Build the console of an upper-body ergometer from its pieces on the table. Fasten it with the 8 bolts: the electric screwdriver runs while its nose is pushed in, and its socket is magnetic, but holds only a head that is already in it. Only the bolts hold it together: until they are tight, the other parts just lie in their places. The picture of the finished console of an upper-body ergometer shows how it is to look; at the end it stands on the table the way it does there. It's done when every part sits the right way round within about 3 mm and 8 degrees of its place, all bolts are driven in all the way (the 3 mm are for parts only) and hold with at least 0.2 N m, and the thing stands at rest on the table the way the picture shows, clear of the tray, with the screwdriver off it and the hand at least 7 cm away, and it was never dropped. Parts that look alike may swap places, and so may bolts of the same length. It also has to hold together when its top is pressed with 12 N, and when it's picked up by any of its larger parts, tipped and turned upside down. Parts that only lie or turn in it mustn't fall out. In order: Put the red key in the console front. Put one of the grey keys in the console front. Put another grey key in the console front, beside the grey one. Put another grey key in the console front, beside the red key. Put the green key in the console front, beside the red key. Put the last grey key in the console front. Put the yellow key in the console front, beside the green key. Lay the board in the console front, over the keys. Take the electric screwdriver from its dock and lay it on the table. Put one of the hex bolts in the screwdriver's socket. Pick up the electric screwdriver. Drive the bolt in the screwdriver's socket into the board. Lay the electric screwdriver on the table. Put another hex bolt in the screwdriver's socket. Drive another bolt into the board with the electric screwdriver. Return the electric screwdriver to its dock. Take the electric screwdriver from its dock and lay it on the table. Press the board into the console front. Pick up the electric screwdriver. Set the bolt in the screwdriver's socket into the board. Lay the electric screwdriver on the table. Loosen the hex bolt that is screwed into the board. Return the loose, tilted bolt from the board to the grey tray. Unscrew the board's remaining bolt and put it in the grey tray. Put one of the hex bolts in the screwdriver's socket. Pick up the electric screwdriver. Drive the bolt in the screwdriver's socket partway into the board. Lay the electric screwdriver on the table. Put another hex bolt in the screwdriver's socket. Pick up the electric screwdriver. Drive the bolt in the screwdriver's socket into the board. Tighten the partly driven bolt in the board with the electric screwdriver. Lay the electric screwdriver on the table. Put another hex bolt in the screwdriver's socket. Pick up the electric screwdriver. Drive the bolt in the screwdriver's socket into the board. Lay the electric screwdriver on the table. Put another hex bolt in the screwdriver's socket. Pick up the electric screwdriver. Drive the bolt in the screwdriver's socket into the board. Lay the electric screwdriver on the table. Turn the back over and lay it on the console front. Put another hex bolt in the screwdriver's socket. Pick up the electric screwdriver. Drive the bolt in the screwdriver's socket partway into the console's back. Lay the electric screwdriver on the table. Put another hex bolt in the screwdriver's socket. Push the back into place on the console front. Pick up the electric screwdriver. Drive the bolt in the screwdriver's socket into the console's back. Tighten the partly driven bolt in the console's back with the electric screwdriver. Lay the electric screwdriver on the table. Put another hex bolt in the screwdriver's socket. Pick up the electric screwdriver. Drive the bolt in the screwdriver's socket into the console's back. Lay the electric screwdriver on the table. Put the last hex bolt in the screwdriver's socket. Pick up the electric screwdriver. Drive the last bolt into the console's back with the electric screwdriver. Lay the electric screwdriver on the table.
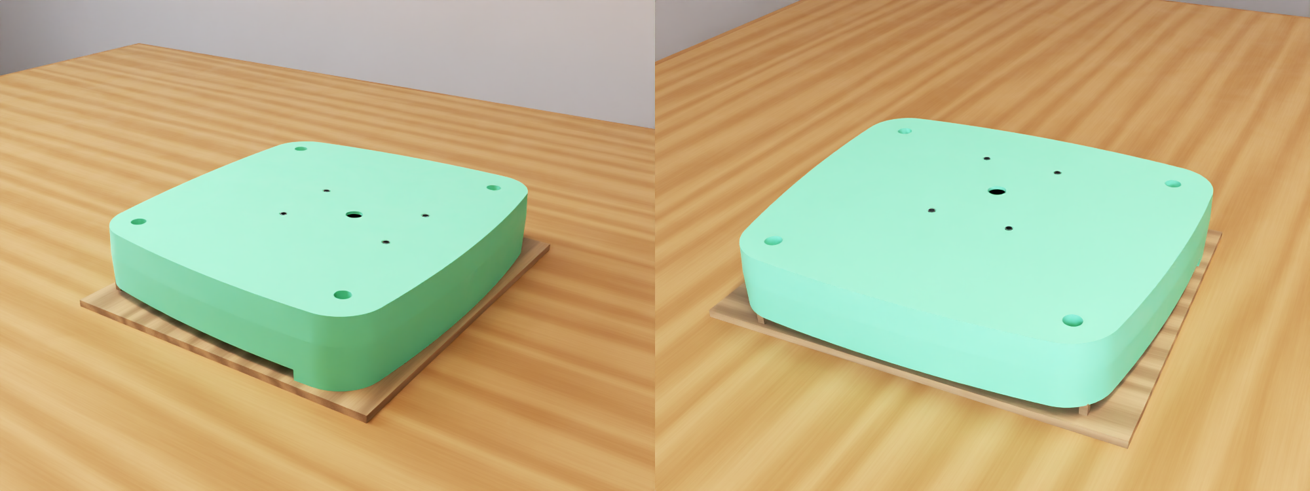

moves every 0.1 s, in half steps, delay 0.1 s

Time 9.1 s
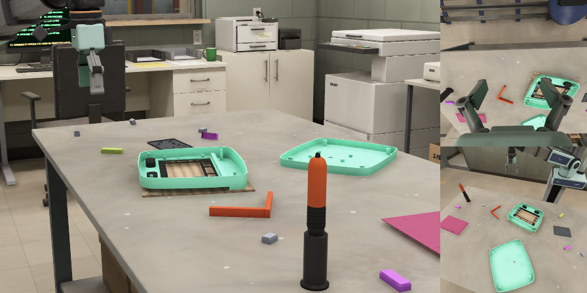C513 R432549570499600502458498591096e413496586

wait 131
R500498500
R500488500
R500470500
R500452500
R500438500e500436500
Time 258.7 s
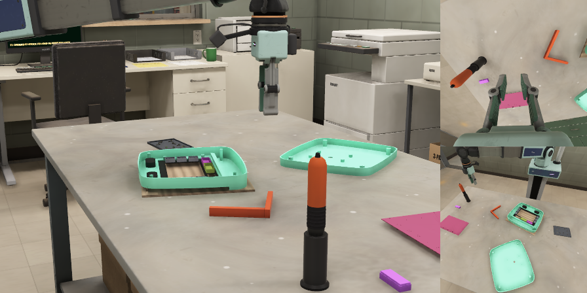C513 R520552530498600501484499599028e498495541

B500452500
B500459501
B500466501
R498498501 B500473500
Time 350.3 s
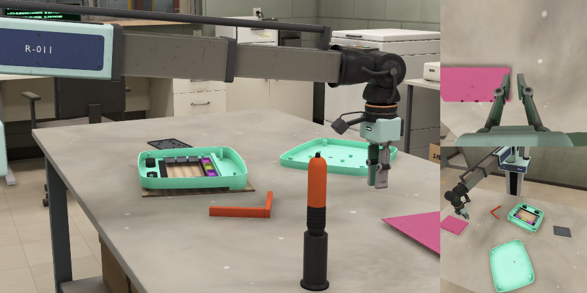C513 R580597563499600501468499595014e554535561

R566508472500572500500
R566508470499570498500
R567508467499570498500
R565508468499572498500
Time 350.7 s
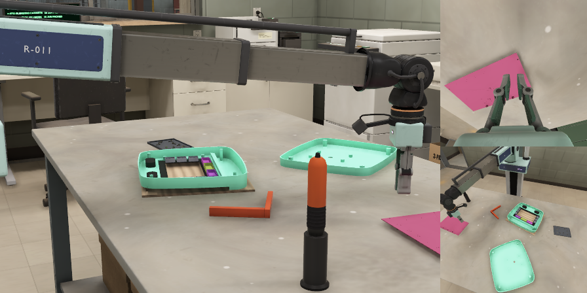C513 R591598559499600501511499599014e566536556

R566508466499572498500
R566506466499572498500
R568506465499572498500
R567506467502572499500
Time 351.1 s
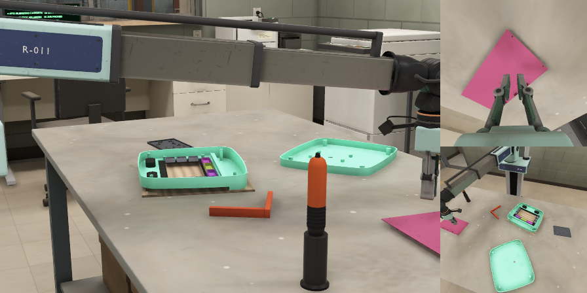C513 R602599553500600501552499586014e577538552

R566506466502572499500
R566506466501570497500
R563510469499568498500
R554518474499560498500
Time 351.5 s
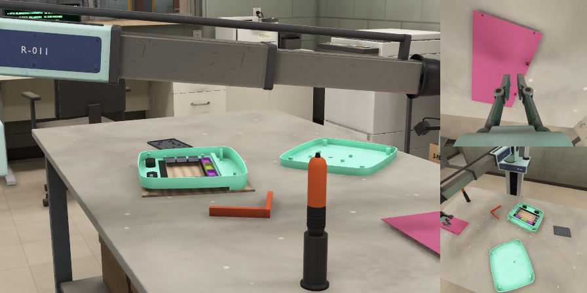C513 R614600548500600502583499556014e589539546

R543528479500546500500
R526536485500528500500
R512534491
R503524497
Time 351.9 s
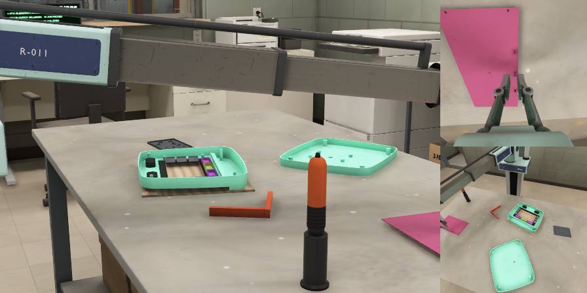C513 R621605545500600502594499533014e597542543

hold
hold
hold
hold
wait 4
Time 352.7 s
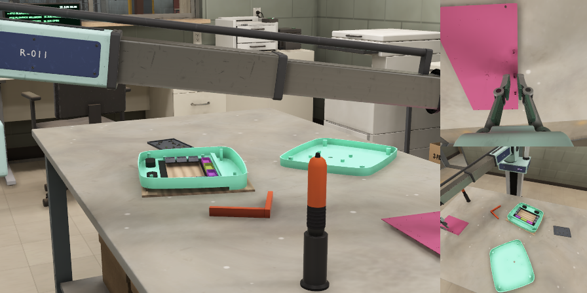C513 R621607545501600501595499533014e598545543

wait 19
R501506497500502500500
R504516494
R506526493
R505530496
R504526499
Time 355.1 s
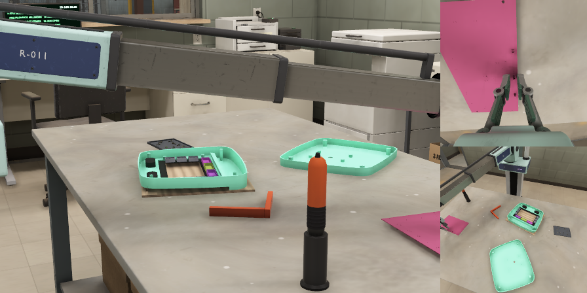C513 R621610544501600501595499532014e598547542

R503518501
R501512502
hold
hold
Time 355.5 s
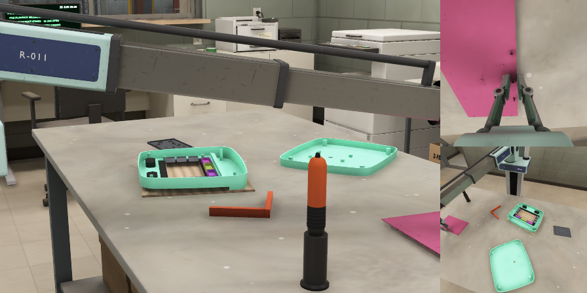C513 R622613544501600501595499532014e599551542

R500502500500500500486
hold
hold
hold
hold
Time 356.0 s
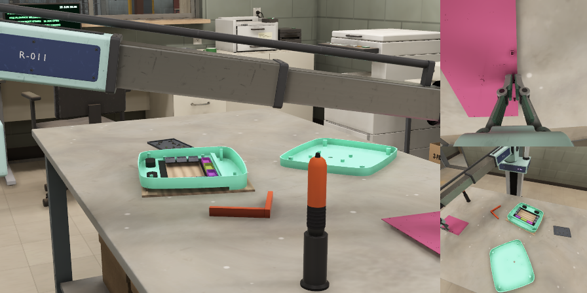C513 R622613544501600501595499532005e599551542

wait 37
R500494500502500495500
R497486499504500488500
R495472498506500478500
R490462497508500471500
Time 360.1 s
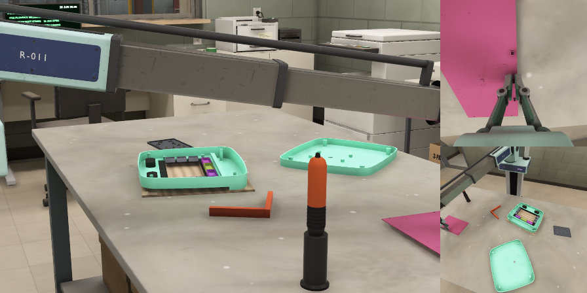C513 R622613544503600502595496532005e597550541

R486456497510500466500
R483454496511500463500
R481456495511500463500
R478458494511500461500
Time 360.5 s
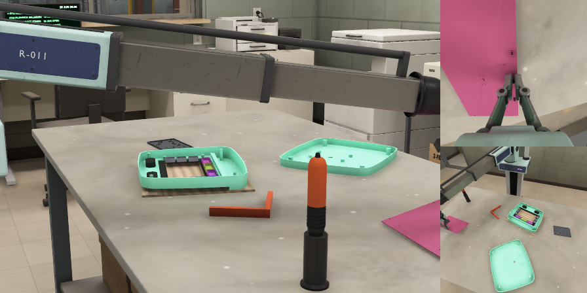C513 R620606544522597508592476531005e584545538

R476460492513498461500
R474460493513498461500
R471462492513498461500
R469464491511500461500
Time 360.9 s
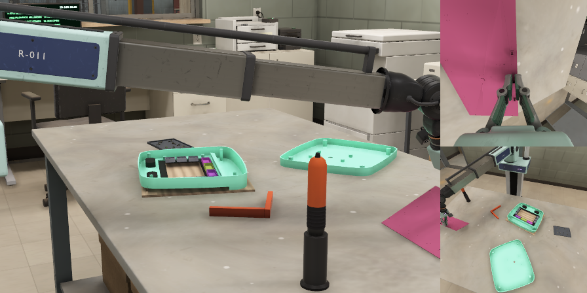C513 R617600543544588515584453528005e568543533

R466464490513500461500
R463464489511500463500
R468460489511500468500
R472454489508500476500
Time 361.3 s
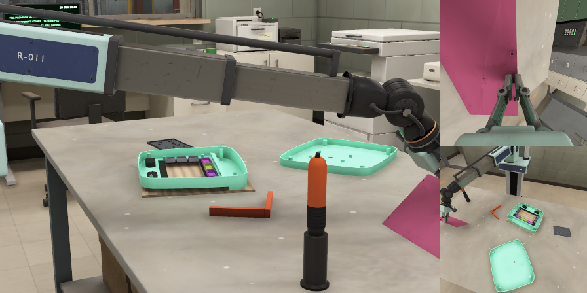C513 R612593541564574521570433524005e551544528

R481438497
R486426503500496496500
R485430521499490503500
R475446535499482503500
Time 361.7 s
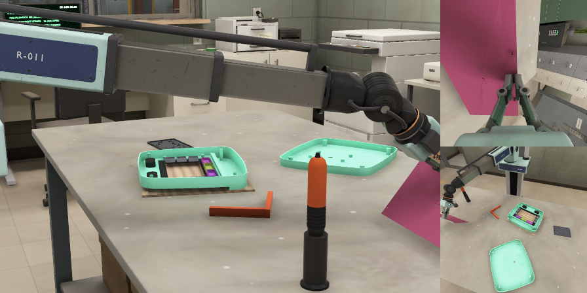C513 R609584540571566524562425522005e543540526

R462468556499472503500
R450484569501466502500
R443494578501462502500
R440500582500460500500
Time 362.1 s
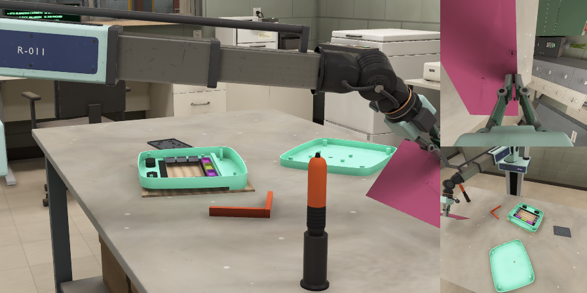C513 R604577547567567531560426529005e540533529

R438500582500458500500
R437500580500458500500
R436498579501458502500
R435498575501458502500
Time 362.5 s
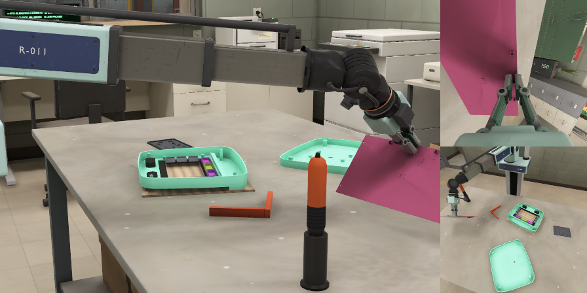C513 R593577561558567547552426543005e535533533

R434498573501458502500
R432498574500460500500
R431498572500460500500
R431500570500460500500
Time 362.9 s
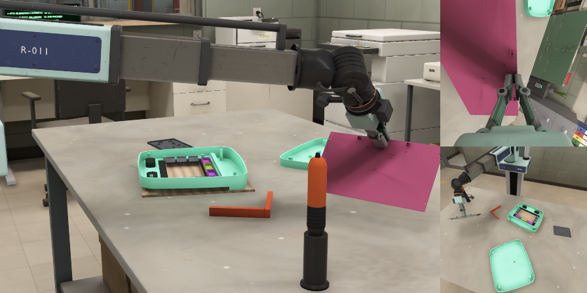C513 R580576576543567561538426555005e531533539

R429500571501458502500
R430498573501458502500
R429498571499458503500
R431496570498458501500
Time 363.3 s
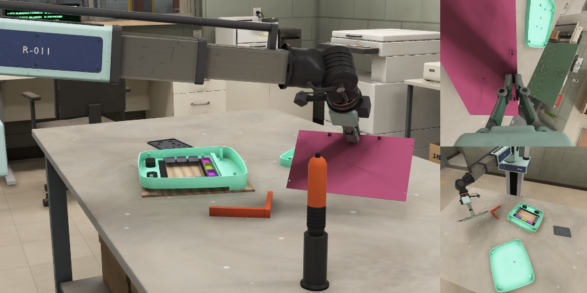C513 R567576588526567569523426563005e528533545

R429496566500458500500
R427496565500456500500
R424498564501456502500
R426498563501456502500
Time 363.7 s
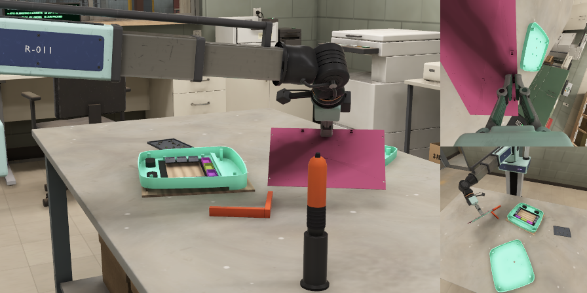C513 R555576600508567574507426567005e526532553

R426500563501456502500
R426500563500456500500
R423502562500456500500
R423502560500454500500
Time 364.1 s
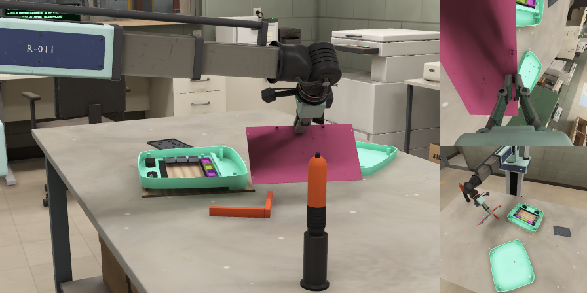C513 R541576611488567573489426566005e524533563

R422502558500454500500
R421500557500454500500
R423500556498454501500
R423498556498454501500
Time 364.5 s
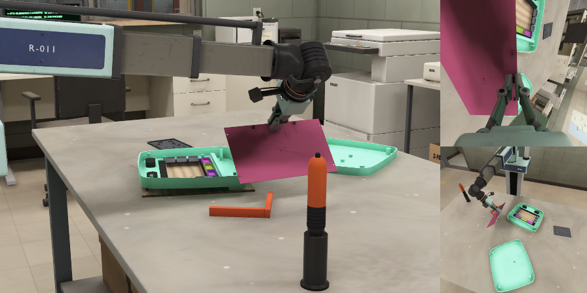C513 R527577621469567568471426561005e522533574

R427498554498454501500
R428498552500454500500
R427502550497456497500
R426504548495456493500
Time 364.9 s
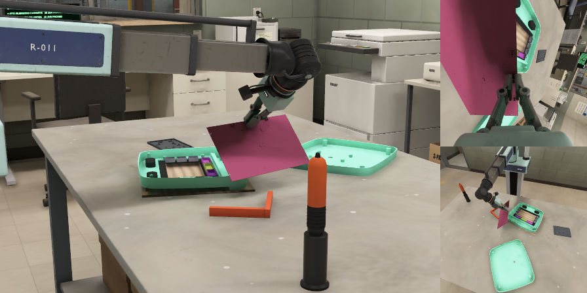C513 R516577629454567558458426552005e519533588

R424506547492458490500
R422506548491458488500
R421508546490458487500
R421510546490458485500
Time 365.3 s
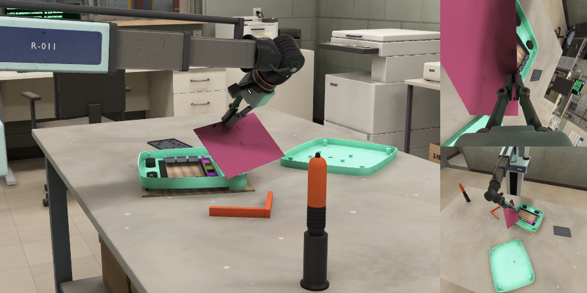C513 R501578638443572540440431540005e513532603

R422512543491458482500
R424512541493458481500
R427510537493458483500
R430510536494458485500
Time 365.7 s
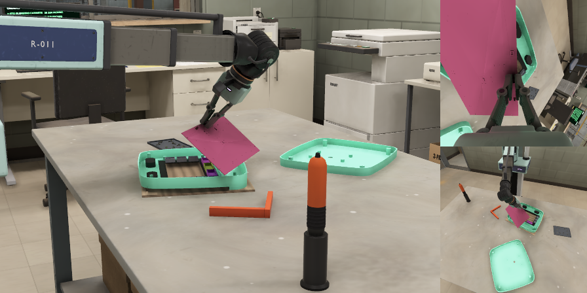C513 R488581645443580521425439526005e500530619

R434508534496458489500
R438504533498458490500
R445500530500458494500
R451498528499460498500
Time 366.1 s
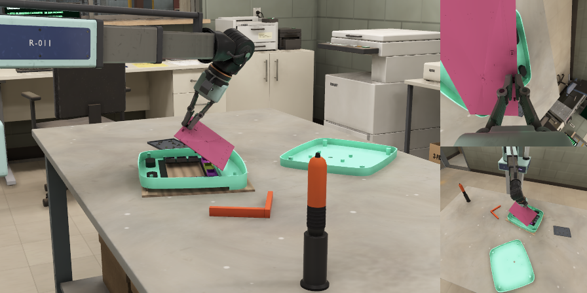C513 R477582650446584506417445510005e489529632

R461506522500468500500
R474514515500476500500
R485520506500486500500
R494520500
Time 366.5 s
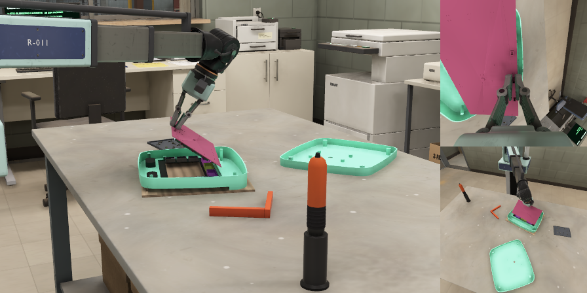C513 R469584654447585494416447490005e482530641

R497516499
hold
hold
hold
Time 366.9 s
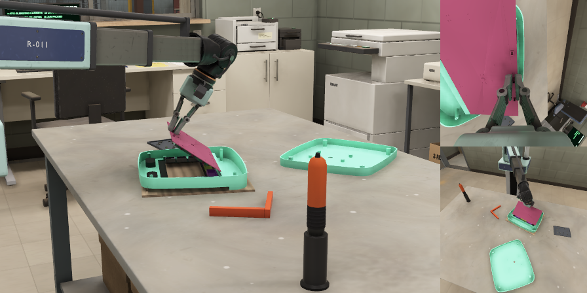C513 R468587654447585492416447487005e481533642

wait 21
R500504500501500497500
R497514499
R492524497502500489500
R486532497503500480500
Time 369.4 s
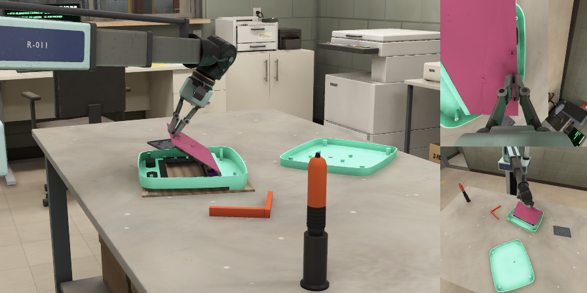C513 R468588654448585492416447487005e481534641

R480534497504498473500
R479536495505498468500
R481538495506500466500
R481536495505500464500
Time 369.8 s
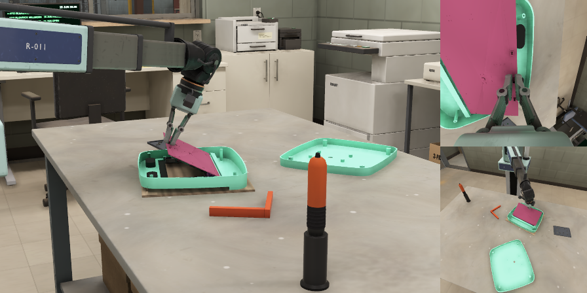C513 R465595654462592494409462486005e472536640

R481536497505500464500
R482536498505500464500
R487536499505500464500
R487536499506500466500
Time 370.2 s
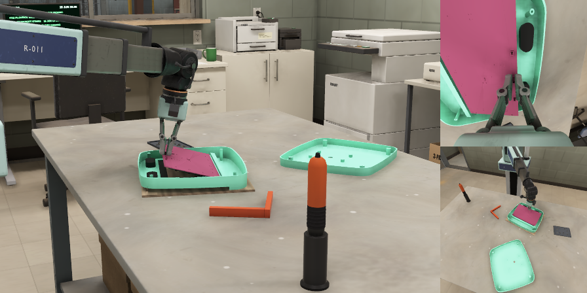C513 R462601653483599497403483485005e458538636

R490532497505500470500
R491526499503500475500
R494520500503500480500
R496516501502500484500
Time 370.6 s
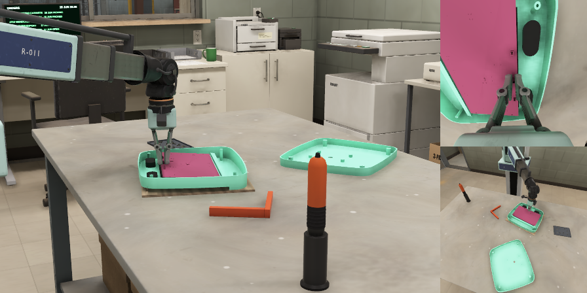C513 R461607653500600499401500485005e447543634

R498510501
hold
hold
hold
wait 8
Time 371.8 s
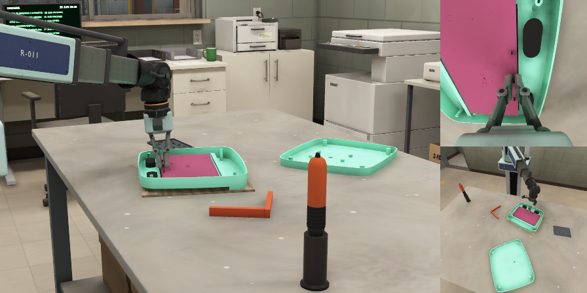C513 R461609653506600500401506485005e443545633

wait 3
R499500498
R500500496
hold
R500498496500500500500
R499498498
hold
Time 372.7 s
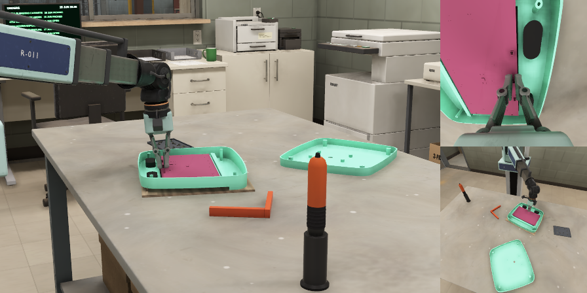C513 R461609652506600500401506485005e443545633

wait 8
R501500502500500500514
R501500502500500500504
R501490502
R500474500
R511456496494500500500
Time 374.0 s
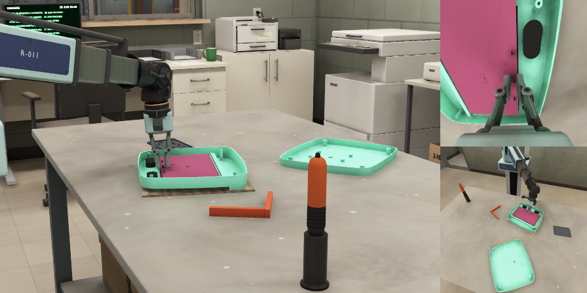C513 R461609653505600500401505485009e443545633

R530444488483500500500
R557442480468502502500
R582444472454502503500
R587452470450502504500
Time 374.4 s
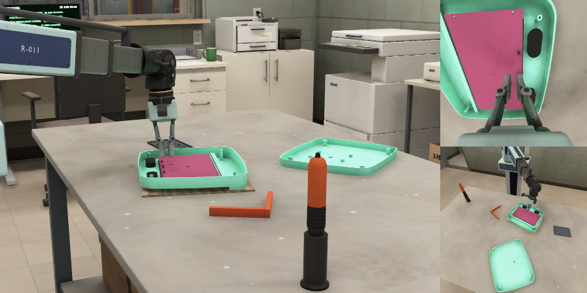C513 R465600651505600492401504485010e447537636

R574462475458502503500
R549476483470502501500
R524488491
hold
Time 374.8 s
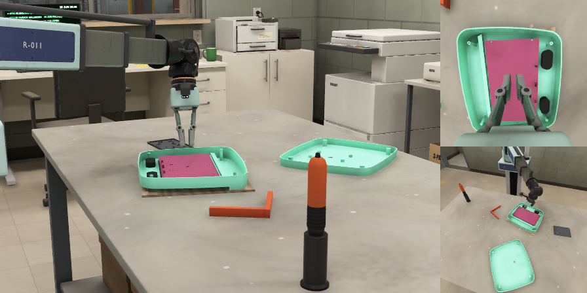C513 R478593646503595468401498485010e460534646

hold
hold
hold
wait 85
R501500497500500500505
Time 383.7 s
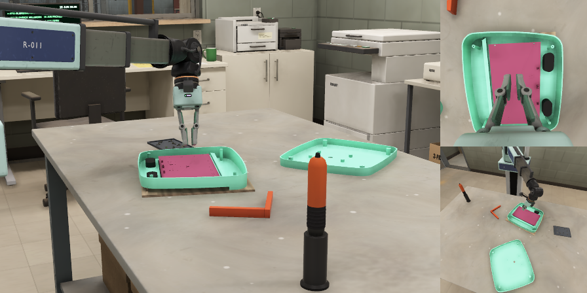C513 R479592646504594465401498485010e461534647

R506500483496498500500
R513498461490498497500
R524496429483496496500
R537496402476496494504
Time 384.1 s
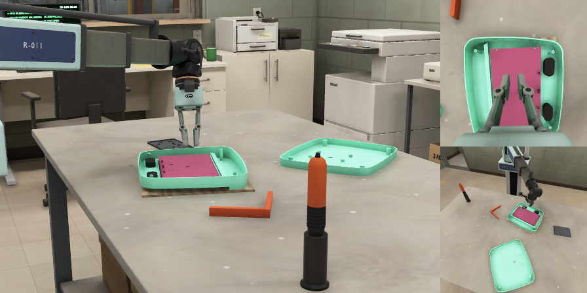C513 R481592642505592462401499485015e462534646

R545496384471494492500
R548496376469494491504
R547496372469494491500
R547494372469494491504
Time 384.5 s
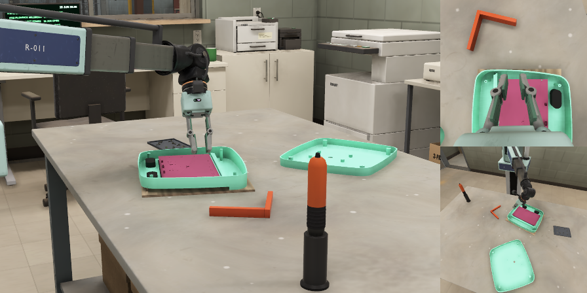C513 R489591622510585448402500481023e465537636

R547494372467494492500
R546496375467494492504
R545496373467494492500
R543494374469494491504
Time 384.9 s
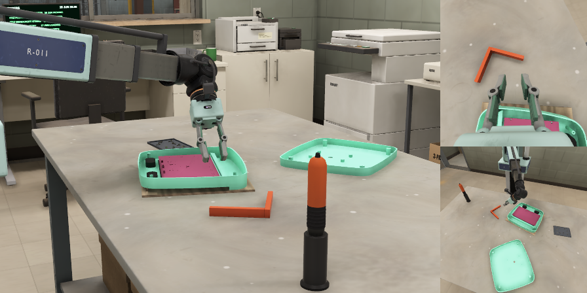C513 R497590600516573433402501478030e468542623

R542496372469492491500
R543496374469492491504
R545498373467492492500
R547496374467494492504
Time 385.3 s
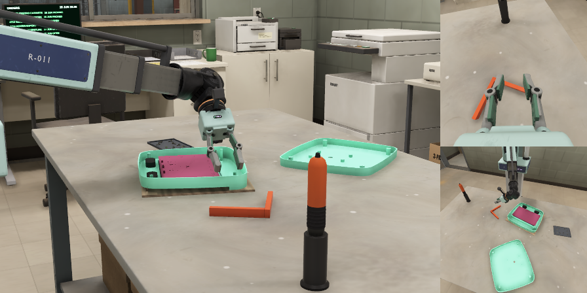C513 R504589580522561423403502474038e471548610

R547496374467494492500
R547496374469494491504
R544496377469492491500
R543496380469492491504
